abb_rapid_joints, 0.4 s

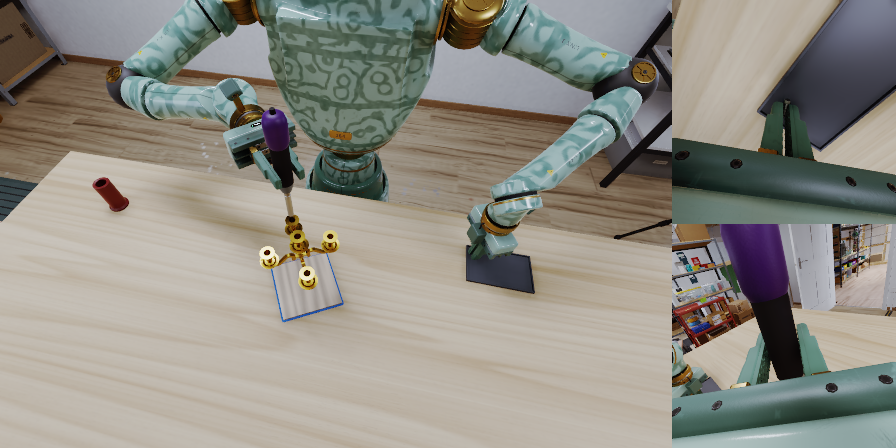R joints 65 45 -72 133 3 -46 -95, 497 -17 313, 72 70 0, 70 -72 0, 29. L joints 65 75 -85 115 92 -81 1, 379 375 15, 0 0 -100, 91 41 0, 5. Torso joints 282. Base. Camera 827 130 690, -56 -12 -82, -21 98 0
T_ROB_R: MoveAbsJ [65.3,44.7,-71.9,133.4,3.3,-46.1,-95.4], vmax, fine, tool0;
T_ROB_R: g_MoveTo 29.2;
T_ROB_L: MoveAbsJ [64.5,75.3,-84.7,115.1,92.1,-80.8,0.8], vmax, fine, tool0;
T_ROB_L: g_MoveTo 4.8;
Set_torso [281.6];
Set_base [0.0,0.0,0.0];

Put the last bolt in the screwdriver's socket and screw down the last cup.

T_ROB_R: MoveAbsJ [65.3,44.7,-71.8,133.5,3.3,-46.2,-95.4], vmax, fine, tool0;
T_ROB_R: g_MoveTo 1.4;
T_ROB_L: MoveAbsJ [64.4,76.0,-84.7,115.2,92.1,-80.4,0.2], vmax, fine, tool0;
T_ROB_L: g_MoveTo 7.3;
Set_base [0.0,0.1,0.0];
